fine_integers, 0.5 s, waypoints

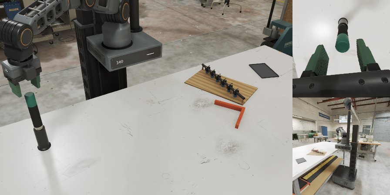R 426 -492 262, -16 -6 -99, -36 93 0, 55. Base. Camera 1267 -544 732, -71 42 -57, 51 86 -1
42558,-49234,26172,5429,-29246,392,5539,0,0,0

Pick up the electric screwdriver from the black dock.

42540,-49222,25111,5416,-29239,398,5539,0,0,0
